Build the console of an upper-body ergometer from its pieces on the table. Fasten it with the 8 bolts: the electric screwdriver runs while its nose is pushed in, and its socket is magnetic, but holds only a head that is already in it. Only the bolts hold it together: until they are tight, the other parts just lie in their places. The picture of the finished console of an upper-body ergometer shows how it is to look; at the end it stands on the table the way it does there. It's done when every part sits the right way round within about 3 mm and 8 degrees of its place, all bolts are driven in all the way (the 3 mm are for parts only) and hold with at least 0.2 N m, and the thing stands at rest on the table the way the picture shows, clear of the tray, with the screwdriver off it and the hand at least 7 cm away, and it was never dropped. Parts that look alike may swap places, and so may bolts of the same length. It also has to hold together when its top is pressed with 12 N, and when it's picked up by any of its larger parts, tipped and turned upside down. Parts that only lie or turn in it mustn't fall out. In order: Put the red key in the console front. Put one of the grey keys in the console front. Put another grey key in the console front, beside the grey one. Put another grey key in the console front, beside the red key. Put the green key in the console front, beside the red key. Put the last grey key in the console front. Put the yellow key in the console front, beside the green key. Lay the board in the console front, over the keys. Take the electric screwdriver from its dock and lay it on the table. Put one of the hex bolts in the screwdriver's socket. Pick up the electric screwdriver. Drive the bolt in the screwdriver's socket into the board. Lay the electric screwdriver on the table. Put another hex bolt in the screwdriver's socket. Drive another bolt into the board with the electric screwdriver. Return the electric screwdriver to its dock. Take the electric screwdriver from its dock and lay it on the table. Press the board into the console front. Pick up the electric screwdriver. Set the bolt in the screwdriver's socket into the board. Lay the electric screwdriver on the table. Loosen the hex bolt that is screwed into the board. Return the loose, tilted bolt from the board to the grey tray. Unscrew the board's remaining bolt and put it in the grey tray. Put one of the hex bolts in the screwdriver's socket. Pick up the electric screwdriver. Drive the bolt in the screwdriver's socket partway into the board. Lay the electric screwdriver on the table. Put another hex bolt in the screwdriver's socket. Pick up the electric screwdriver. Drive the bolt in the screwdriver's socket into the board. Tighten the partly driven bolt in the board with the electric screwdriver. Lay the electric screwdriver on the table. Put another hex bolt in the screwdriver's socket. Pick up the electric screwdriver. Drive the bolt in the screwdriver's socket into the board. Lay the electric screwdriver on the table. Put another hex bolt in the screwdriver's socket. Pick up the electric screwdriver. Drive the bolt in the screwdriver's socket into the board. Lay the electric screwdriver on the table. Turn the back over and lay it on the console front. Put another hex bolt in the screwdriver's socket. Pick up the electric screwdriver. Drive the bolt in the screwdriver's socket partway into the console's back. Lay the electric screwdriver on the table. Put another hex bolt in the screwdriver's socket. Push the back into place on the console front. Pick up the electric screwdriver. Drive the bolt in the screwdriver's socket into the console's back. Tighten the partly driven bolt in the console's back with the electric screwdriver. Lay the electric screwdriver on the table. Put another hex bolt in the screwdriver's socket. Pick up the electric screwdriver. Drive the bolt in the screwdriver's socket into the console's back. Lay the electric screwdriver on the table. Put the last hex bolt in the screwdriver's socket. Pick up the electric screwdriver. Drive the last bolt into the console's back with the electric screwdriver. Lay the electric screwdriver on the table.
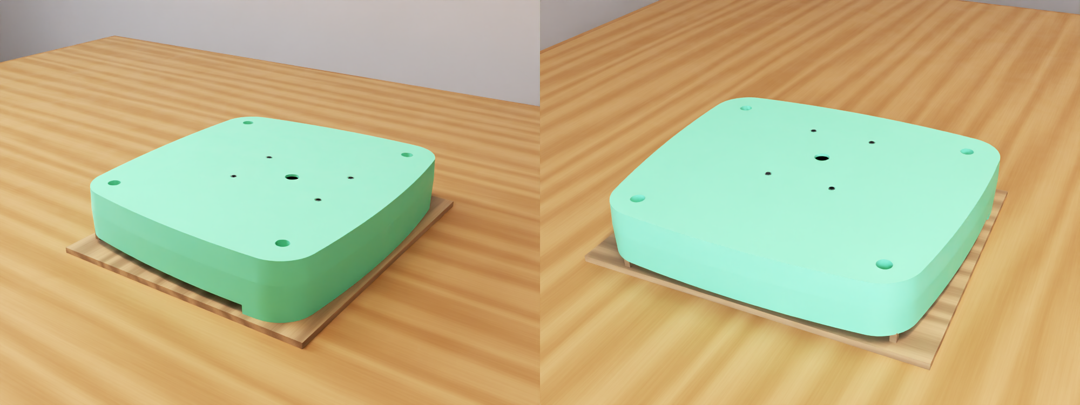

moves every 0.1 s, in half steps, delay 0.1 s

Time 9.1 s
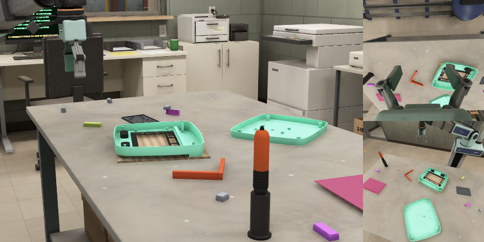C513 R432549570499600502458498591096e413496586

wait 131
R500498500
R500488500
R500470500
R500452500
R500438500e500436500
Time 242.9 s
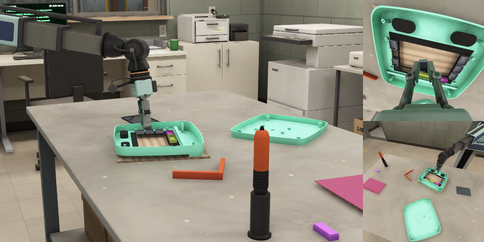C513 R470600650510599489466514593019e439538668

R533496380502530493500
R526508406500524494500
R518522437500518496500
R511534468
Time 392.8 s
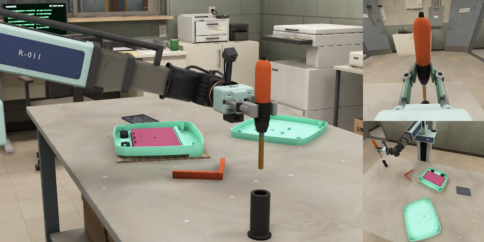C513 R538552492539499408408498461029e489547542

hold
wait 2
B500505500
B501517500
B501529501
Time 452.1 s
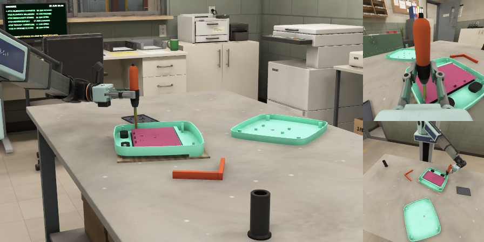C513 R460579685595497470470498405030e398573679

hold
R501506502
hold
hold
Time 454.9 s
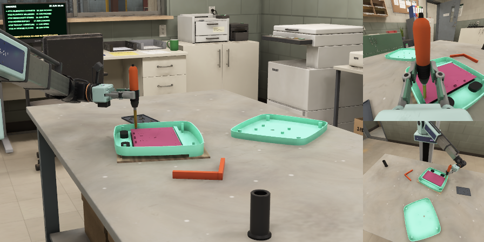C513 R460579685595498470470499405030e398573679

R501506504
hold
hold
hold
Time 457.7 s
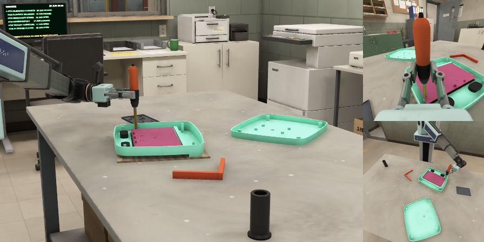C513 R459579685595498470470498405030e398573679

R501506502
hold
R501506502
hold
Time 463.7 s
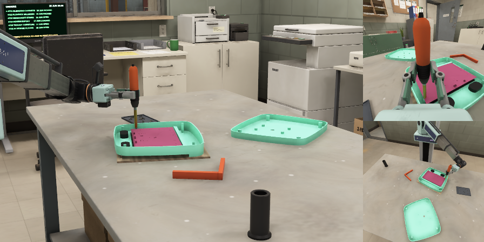C513 R460579685595497470470498405030e398573679

hold
R501504502
hold
hold
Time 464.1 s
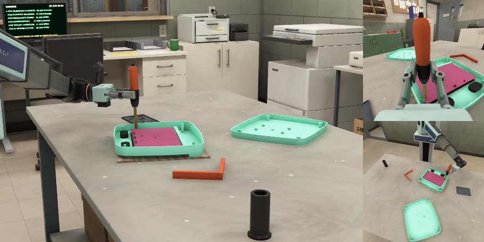C513 R460579685595498470470499405030e398573679

hold
hold
hold
hold
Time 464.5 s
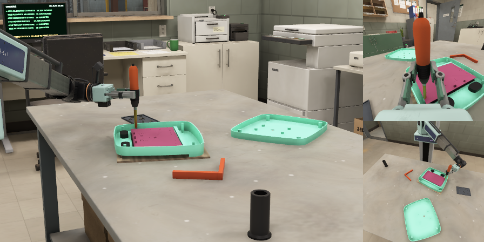C513 R460579685595498470470498405030e398573679

hold
hold
hold
hold
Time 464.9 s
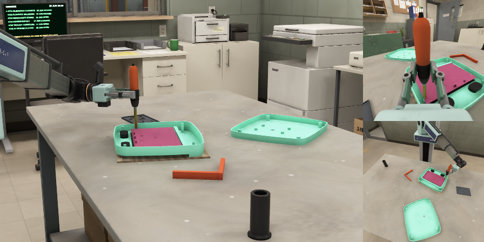C513 R460579685595498470470498405030e398573679

hold
hold
hold
hold
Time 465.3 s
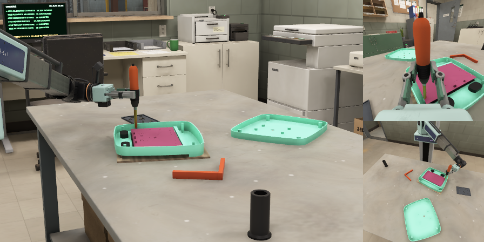C513 R460579685595498470470498405030e398573679

hold
hold
hold
hold
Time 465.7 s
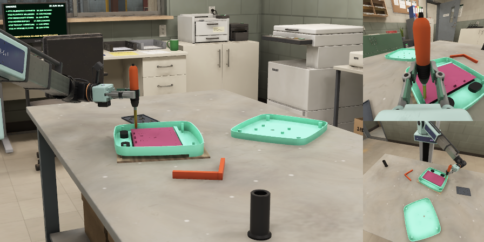C513 R460579685595498470470498405030e398573679

hold
hold
hold
hold
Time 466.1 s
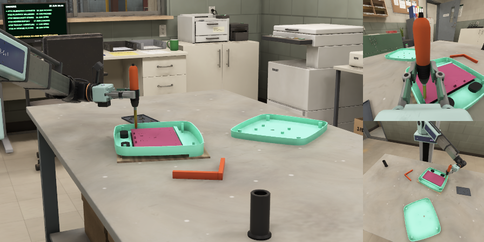C513 R460579685595498470470498405030e398573679

hold
hold
hold
hold
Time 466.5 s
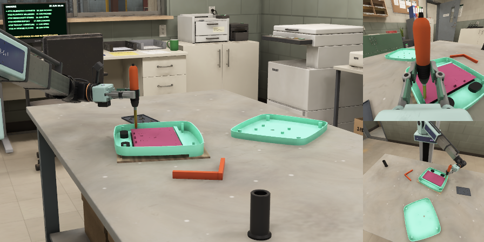C513 R460579685595498470470498405030e398573679

hold
hold
hold
hold
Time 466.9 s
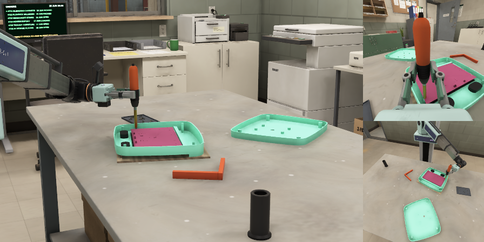C513 R460579685595498470470498405030e398573679

hold
hold
hold
R501504502
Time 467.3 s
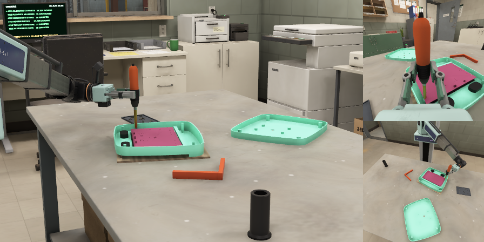C513 R460579685595498470470498405030e398573679

R501502502
hold
hold
hold
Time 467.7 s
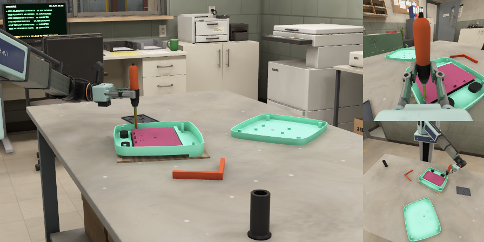C513 R460579685595498470470498405030e398572679

hold
hold
R498504501
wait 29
R501502502
R501500502
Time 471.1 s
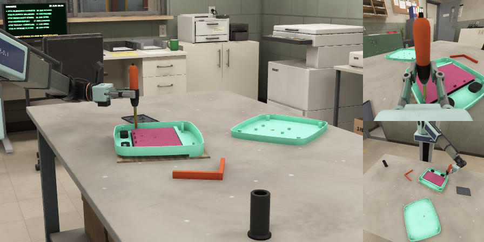C513 R460579685595497470470499405030e398572679

R501498502
R500496500
R498494501
R499494503
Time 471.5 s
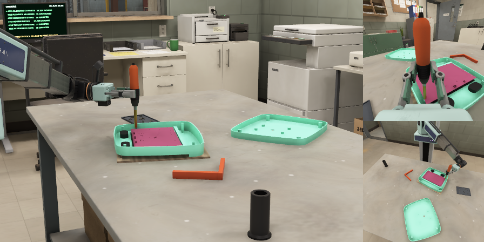C513 R460579685595498470470498405030e398572679

R497496503
hold
hold
hold
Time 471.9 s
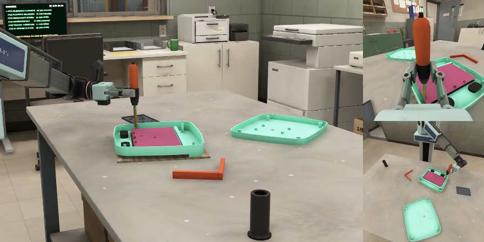C513 R459578686595498470470498405030e398571680

hold
hold
hold
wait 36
R499500498
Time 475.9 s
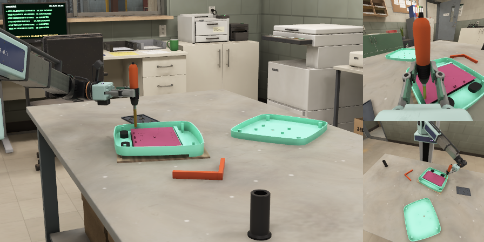C513 R459578686595498470470498405030e398571680

R499504498
R499506498
R499508498
R500508500
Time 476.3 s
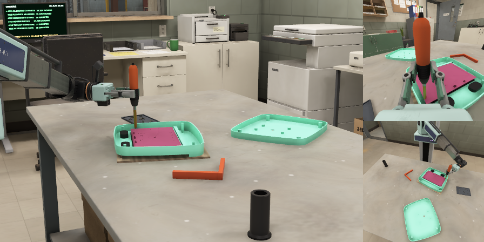C513 R459579685595498470470499405030e397572679

R500510500
hold
R500506500
hold
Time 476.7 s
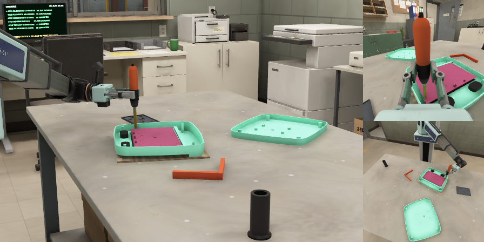C513 R459579685595498470470499405030e397573679

hold
hold
hold
hold
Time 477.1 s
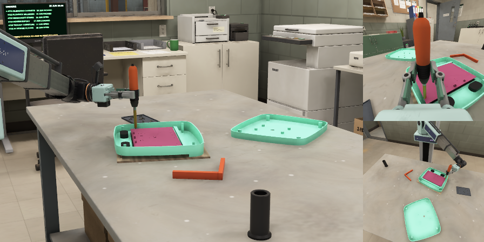C513 R459579685595498470470499405030e397573679

R500506500
hold
hold
hold
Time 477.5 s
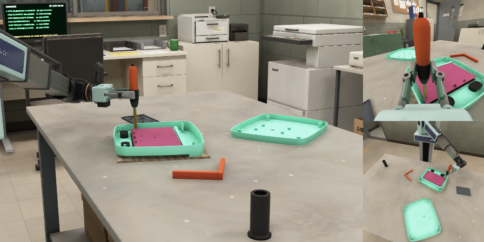C513 R459579685595498470470499405030e397573679

hold
hold
R500506500
hold
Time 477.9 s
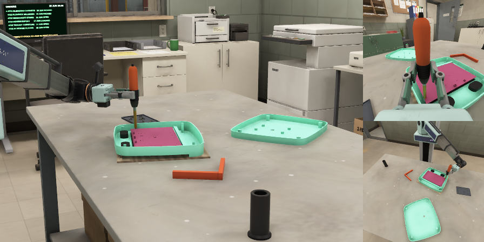C513 R459580685595498470470499405030e397573679

hold
hold
hold
hold
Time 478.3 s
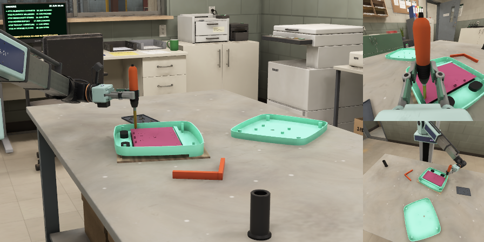C513 R459580685595498470470499405030e397573679

R501506502
hold
hold
hold
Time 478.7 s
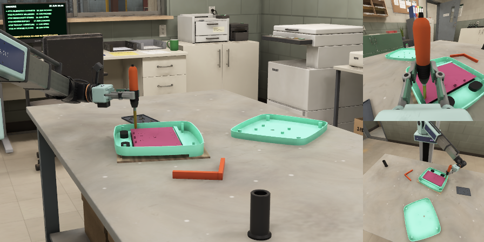C513 R459580685595498470470499405030e397573679

hold
hold
hold
R500504500
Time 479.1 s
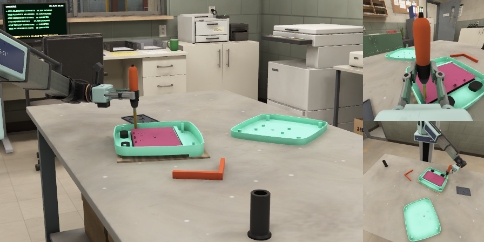C513 R459580685595498470470499405030e397573679

hold
hold
hold
R500506500
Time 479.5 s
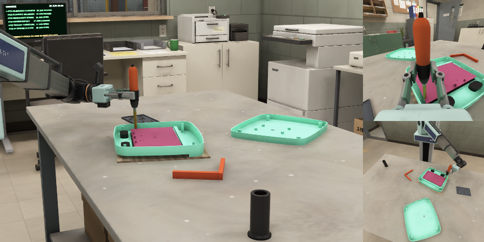C513 R459580685595498470470499405030e397573679

hold
hold
hold
hold
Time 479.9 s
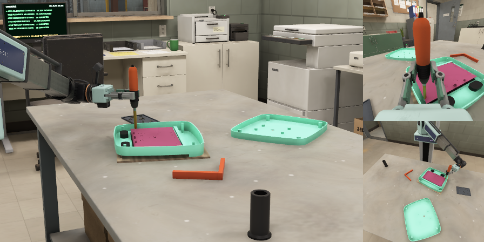C513 R459580685595498470470499405030e397573679

R500506500
hold
hold
hold
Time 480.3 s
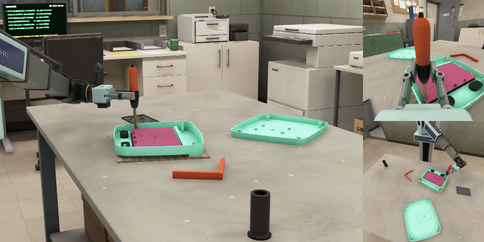C513 R459580685595498470470499405030e397573679

hold
hold
hold
hold
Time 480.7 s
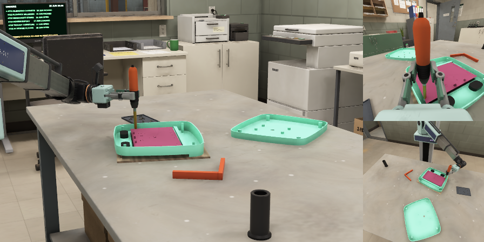C513 R459580685595498470470499405030e397573679

R500504500501502502500
R500506500
hold
hold
